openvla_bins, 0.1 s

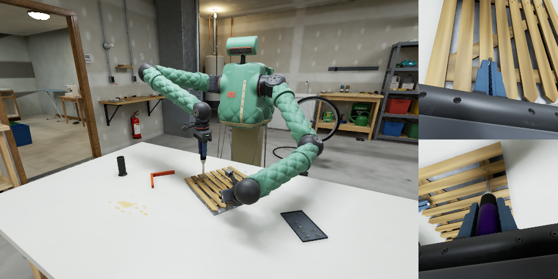R -33 67 1011, 1 95 31, -45 -27 85, 30. L 74 244 884, -28 32 91, 94 -11 33, 2. Base. Camera 539, 0 -95 -31

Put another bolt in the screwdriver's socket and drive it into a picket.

128 128 128 128 128 128 45 128 128 128 128 128 128 9 128 128 128
